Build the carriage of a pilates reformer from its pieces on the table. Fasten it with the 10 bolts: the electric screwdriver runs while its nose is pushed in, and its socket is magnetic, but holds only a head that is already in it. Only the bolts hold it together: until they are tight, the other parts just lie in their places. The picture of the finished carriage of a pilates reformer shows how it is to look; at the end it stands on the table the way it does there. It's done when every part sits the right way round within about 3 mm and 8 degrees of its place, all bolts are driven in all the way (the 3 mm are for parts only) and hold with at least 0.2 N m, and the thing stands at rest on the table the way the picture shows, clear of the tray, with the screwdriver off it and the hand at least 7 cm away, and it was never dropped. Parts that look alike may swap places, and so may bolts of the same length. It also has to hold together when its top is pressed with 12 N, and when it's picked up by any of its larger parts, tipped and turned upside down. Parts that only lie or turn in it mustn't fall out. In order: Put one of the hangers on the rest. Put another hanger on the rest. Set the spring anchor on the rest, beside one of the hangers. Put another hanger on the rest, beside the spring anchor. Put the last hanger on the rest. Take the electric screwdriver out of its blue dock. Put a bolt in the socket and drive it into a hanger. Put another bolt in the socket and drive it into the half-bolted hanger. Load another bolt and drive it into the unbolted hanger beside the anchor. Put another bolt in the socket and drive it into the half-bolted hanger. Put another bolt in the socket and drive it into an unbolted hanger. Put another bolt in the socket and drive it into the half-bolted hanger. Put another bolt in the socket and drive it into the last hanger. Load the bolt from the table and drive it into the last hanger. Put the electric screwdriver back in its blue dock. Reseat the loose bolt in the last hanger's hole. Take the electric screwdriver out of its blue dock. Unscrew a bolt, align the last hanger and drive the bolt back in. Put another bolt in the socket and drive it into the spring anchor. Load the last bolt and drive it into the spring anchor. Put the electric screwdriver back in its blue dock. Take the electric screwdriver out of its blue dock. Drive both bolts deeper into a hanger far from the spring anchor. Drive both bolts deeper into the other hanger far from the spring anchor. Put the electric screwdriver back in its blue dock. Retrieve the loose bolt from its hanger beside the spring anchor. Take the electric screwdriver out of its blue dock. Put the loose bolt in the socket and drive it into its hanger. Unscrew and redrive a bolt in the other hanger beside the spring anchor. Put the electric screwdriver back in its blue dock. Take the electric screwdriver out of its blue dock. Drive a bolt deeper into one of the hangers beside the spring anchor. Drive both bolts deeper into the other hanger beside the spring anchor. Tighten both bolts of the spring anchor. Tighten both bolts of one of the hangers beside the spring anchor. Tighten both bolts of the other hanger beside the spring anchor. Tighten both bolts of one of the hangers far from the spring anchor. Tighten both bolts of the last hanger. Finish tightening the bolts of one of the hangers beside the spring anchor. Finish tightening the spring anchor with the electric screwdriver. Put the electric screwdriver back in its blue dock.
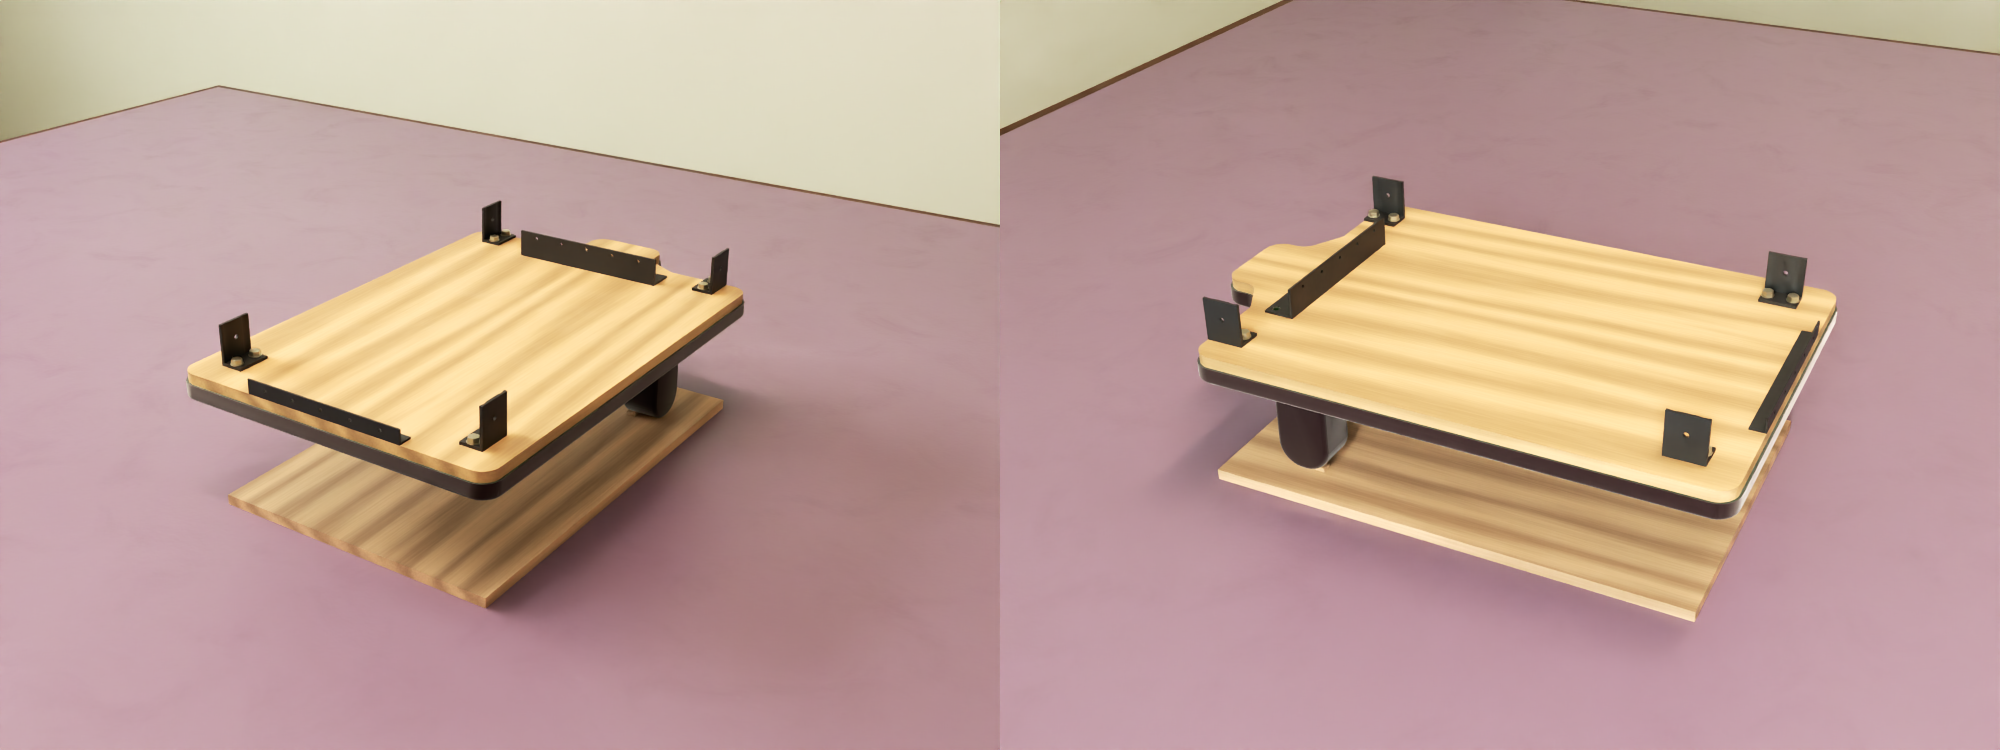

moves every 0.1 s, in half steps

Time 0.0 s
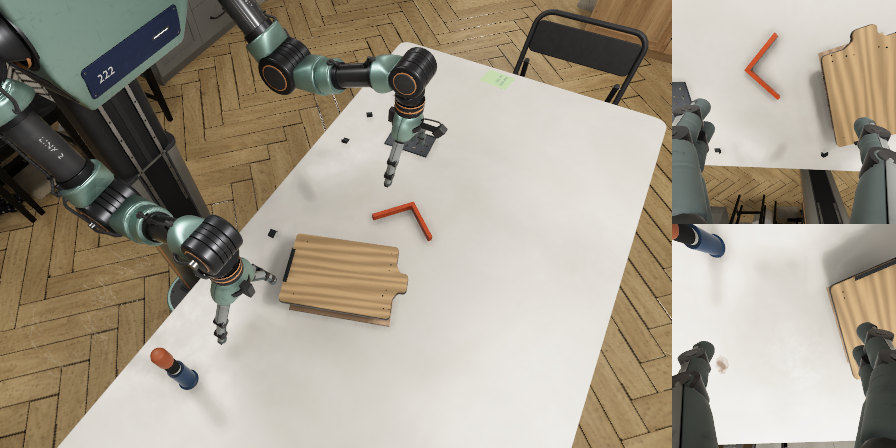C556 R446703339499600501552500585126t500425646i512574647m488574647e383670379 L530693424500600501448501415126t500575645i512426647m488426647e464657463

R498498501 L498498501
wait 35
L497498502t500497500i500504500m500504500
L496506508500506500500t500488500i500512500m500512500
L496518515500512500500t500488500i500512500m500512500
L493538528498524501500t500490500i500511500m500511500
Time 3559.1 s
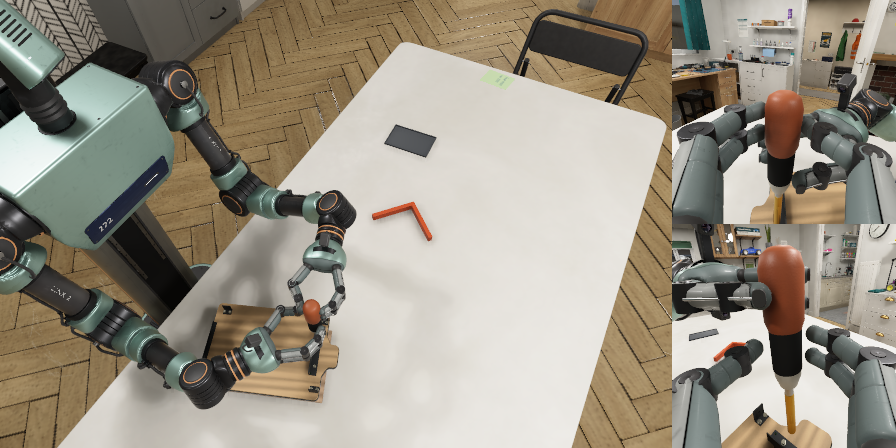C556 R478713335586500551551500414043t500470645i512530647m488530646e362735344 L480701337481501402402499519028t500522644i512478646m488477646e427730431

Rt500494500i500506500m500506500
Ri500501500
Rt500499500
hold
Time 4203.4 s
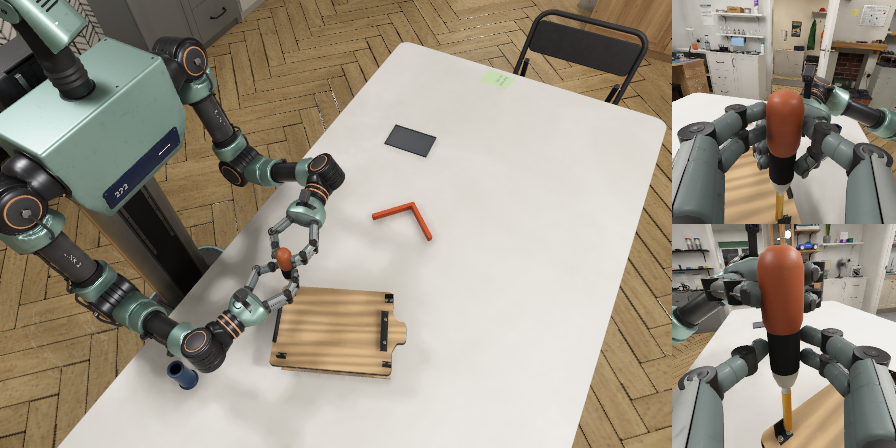C556 R462719367566500575575501434027t500478646i512522647m488522646e357736361 L464706369465506407406499535027t500523645i512478646m488479646e422734460

R498498501t500508497i500495498m500495498
Rt500521491i500484495m500486495
Rt500532483i500475490m500477490
Rt500532483i500475490m500475490
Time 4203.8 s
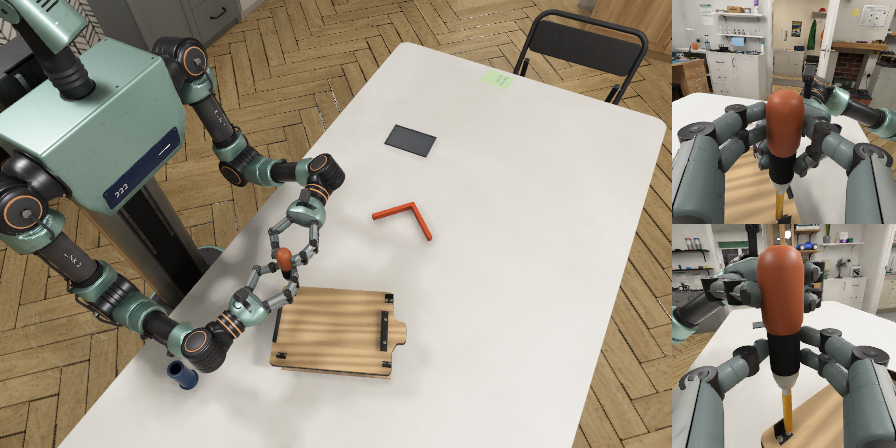C556 R462719367566500575575501434023t500480645i512520646m488520646e357736361 L464706369465506407406499535027t500523645i512478646m488479646e422734460

Rt500532483i500475489
Rm500475490
hold
hold
hold
hold
hold
Rt500531484
hold
hold
hold
hold
hold
hold
hold
hold
hold
hold
hold
hold
Rm500475489
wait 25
Ri500474489
R500498503 L498498504
R501500504 L499500506
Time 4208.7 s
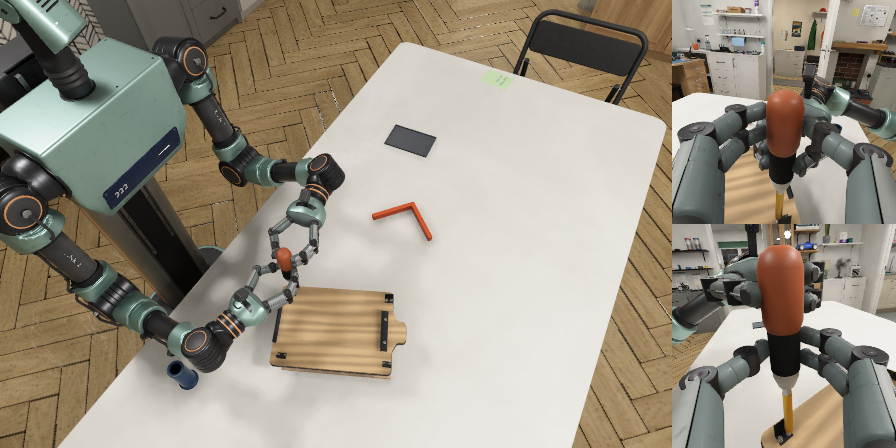C556 R462719367566500575575501434023t500480644i512520646m488520646e356736362 L464706369465506407406499535027t500523645i512479646m488479646e421734460

hold
R498500501 L498500501
R498502501 L498502501
R497504500 L498502501
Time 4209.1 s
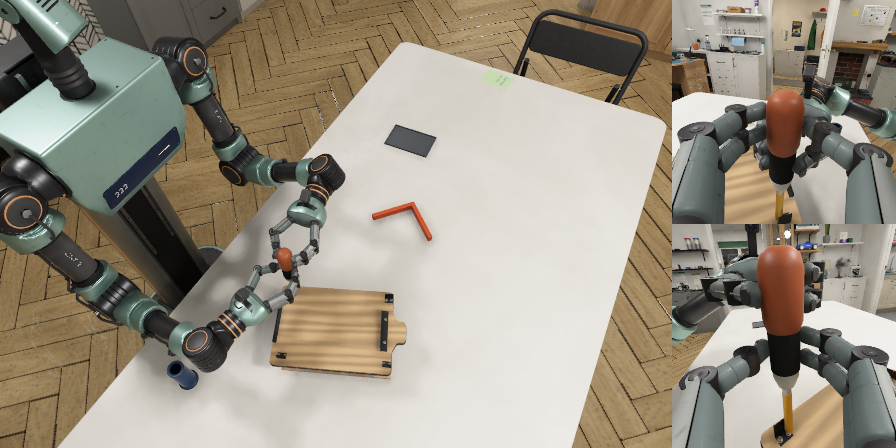C556 R463720367566500575575501434023t500480644i512520646m488520646e357736362 L465707369465506407406499535027t500523645i512479646m488479646e422734461

R497504502 L498502501
R497502502 L498500501
R497502502 L498500501
R498502501t500530484m500474489 L498502501
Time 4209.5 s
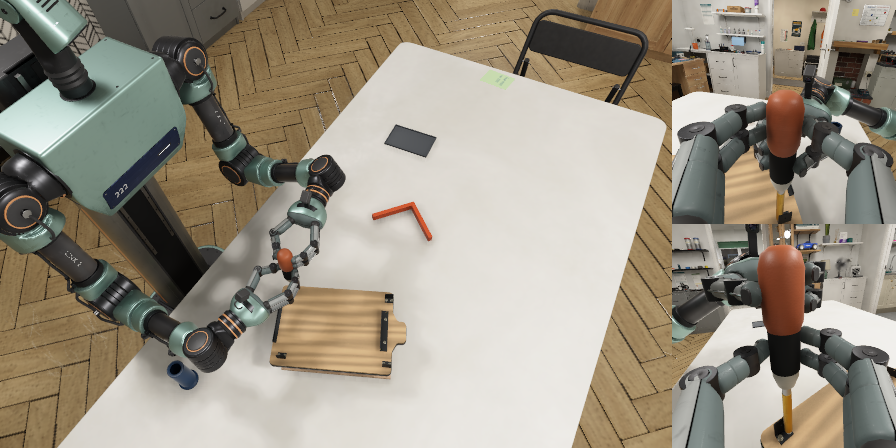C556 R462720367566500575575501434023t500481644i512520646m488520646e356736362 L465708369465506407406499535027t500523645i512479646m488479646e421734461

R497502500 L497502502
R497502500 L497502502
R497506500 L498506501
R497508500 L500508500
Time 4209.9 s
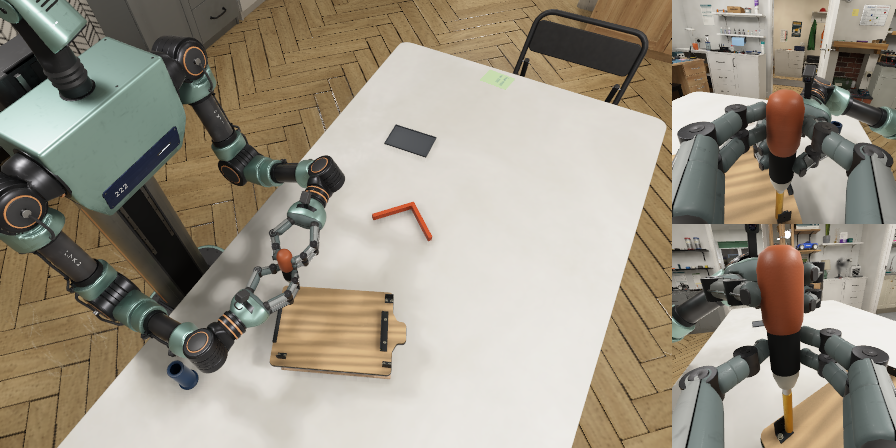C556 R462721367566500575575500434023t500480644i512520646m488520646e356736362 L464709369465506407406499535027t500523645i512479646m488479646e421735461

R498510501 L500510500
R498510501 L498510501
hold
R497500502 L498500501
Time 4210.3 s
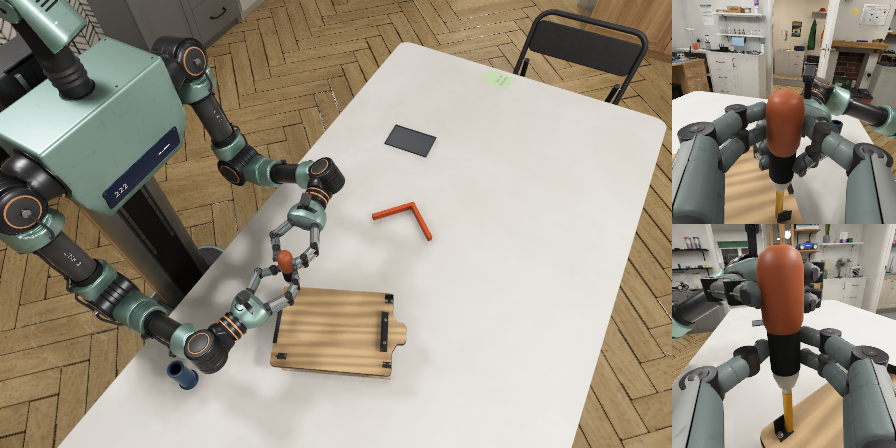C556 R462722367566500575575500434023t500480644i512520646m488520646e356736362 L464710369465506407406500535027t500523645i512479646m488479646e421735461

R498496501 L498496501
R498492501 L498492501
L498492501
R497494502
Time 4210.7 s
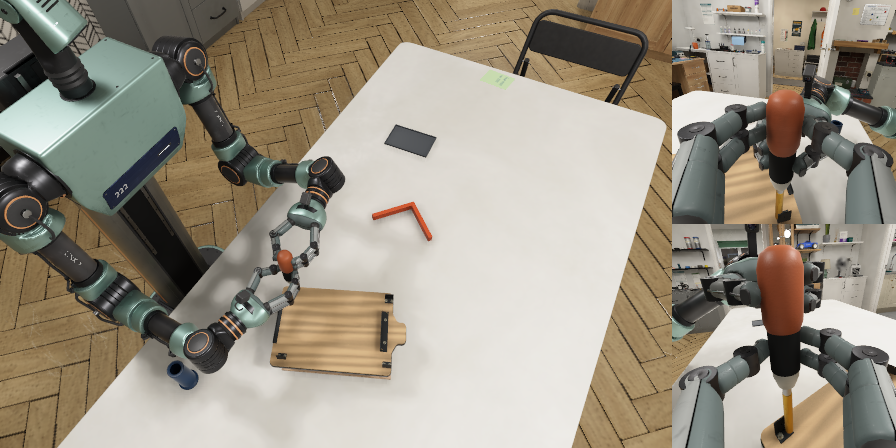C556 R462722367566500575575501434023t500480644i512520646m488520646e356736362 L464709369465506407406499535027t500523645i512479646m488479646e421735461

Rt500530485
hold
L498496501
hold
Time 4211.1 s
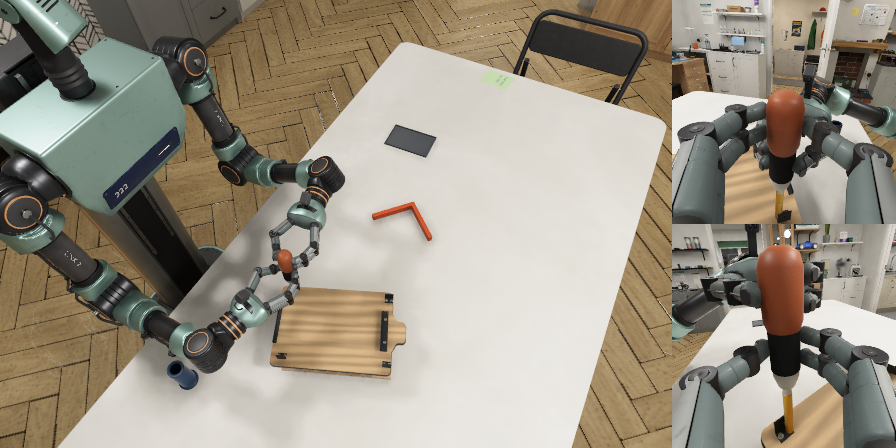C556 R462722367566500575575501434023t500481644i512520646m488520646e356736362 L464709369465506407406499535027t500523645i512479646m488479646e421735461

hold
hold
hold
Lt500470486i500525490m500526489
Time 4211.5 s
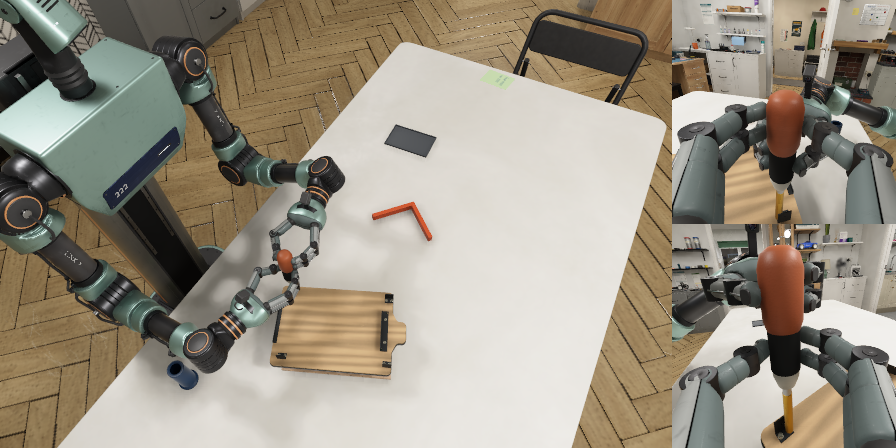C556 R462722367566500575575501434023t500481644i512520646m488520646e356736362 L464709369465506407406499535027t500523645i512479646m488479646e421735461

Lt500485495i500512496m500513496
Lt500501500i500500501m500500501
Lt500501500i500498500m500498500
Lt500502500i500497500m500497500
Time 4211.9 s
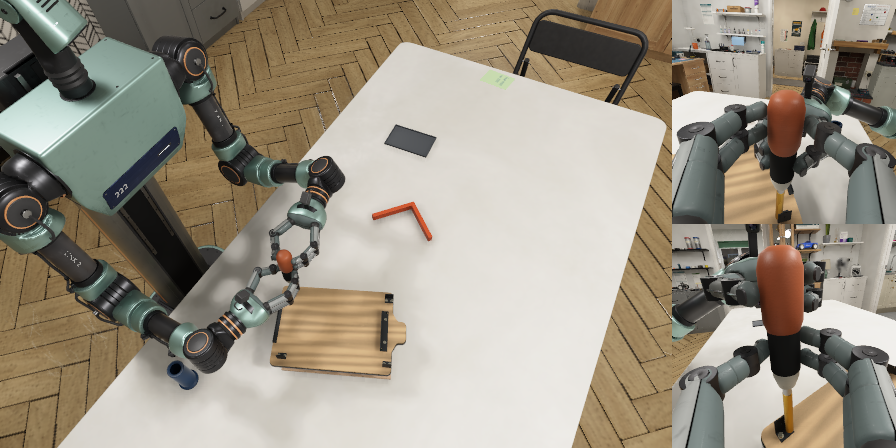C556 R462722367566500575575500434023t500481644i512520646m488520646e356736362 L464709369465506407406499535032t500526645i512477646m488477647e421735461

Lt500502500i500496500m500496500
L497498500t500506500i500493500m500492500
Lt500507500
Lt500504500i500495500
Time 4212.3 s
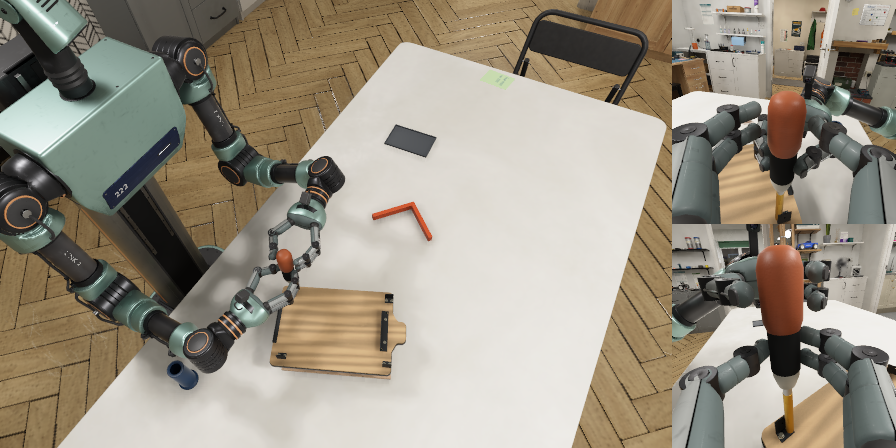C556 R462721367566500575575500434023t500481644i512520646m488520646e356736362 L464709369465506407406499535045t500532645i512471646m488470647e421735461

hold
hold
Rm500474488 L498500501498500501500
L497502500
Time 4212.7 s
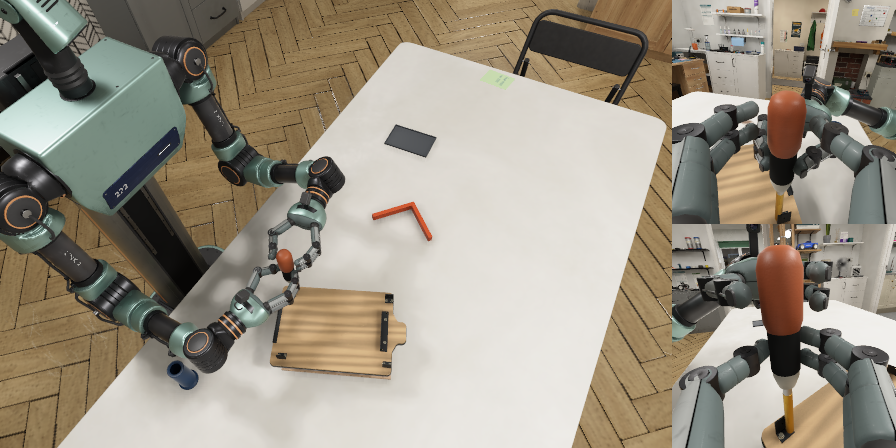C556 R462721367566500575575500434023t500481644i512520646m488520646e356736362 L464709369465505407406499535046t500533645i512469646m488469647e421735461

L496506498496502501500
L495508496494502502500
L496508498492500503500
R498498501 L494506499494500502500
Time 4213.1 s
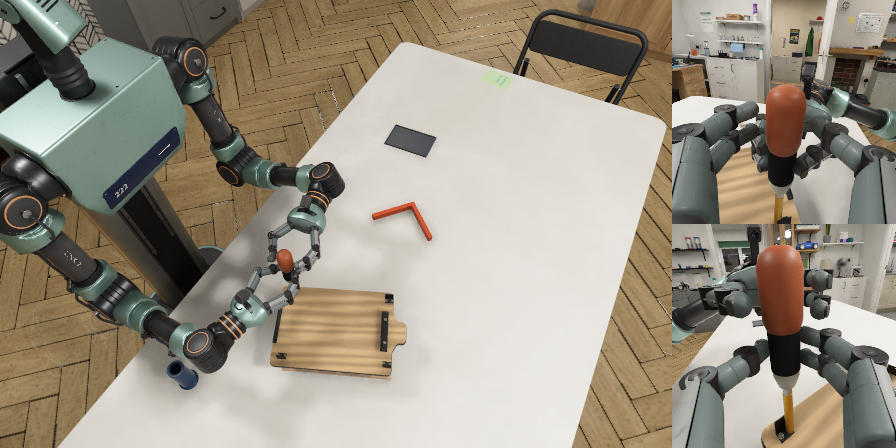C556 R462721367566500575575500434023t500481644i512520646m488520646e356736362 L464711368464501407407499536046t500533645i512469646m488469647e420735461

L496504501496500501500
L498500501
hold
Lm500501500
Lt500496500i500505500m500505500
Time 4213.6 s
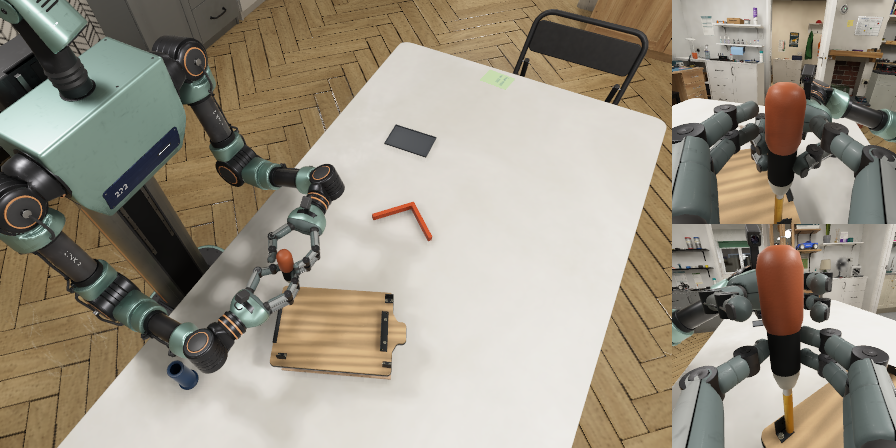C556 R462721367566500575575500434023t500481644i512520646m488520646e356736362 L464711368464500407407499536046t500533645i512469646m488469647e419735461

hold
Lt500496500m500505500
Lt500496500i500505500m500505500
Lt500496500i500504500m500505500
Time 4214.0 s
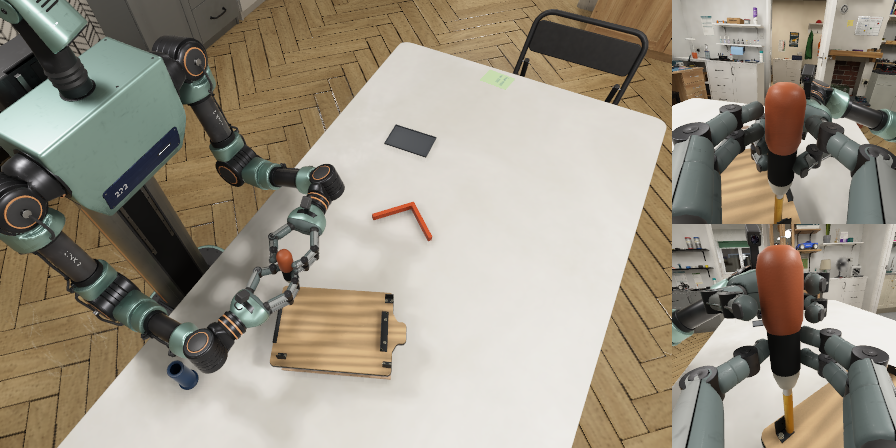C556 R462721367566500575575500434023t500481644i512520646m488520646e356736362 L464711368464500407407499536037t500528645i512474646m488475647e419735461

Lt500496500i500504500m500505500
Lt500496500i500505500m500506500
Lt500500501i500501500m500501499
Lt500487496i500510497m500511496
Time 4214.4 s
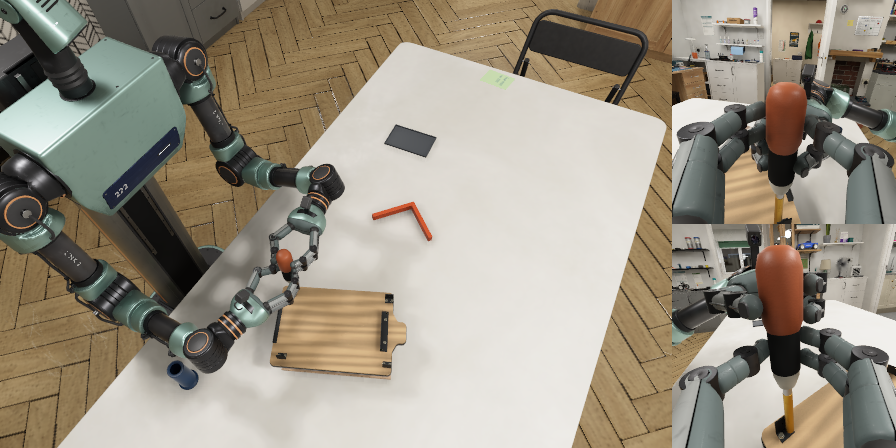C556 R462721367566500575575500434023t500480644i512520646m488520646e356736362 L464711368464500407407499536031t500526646i512477647m488477647e419735461

Lt500474489i500519493m500521492
Lt500466482i500526489m500527488
Lt500468484m500526489
Lt500468484i500526490m500527489
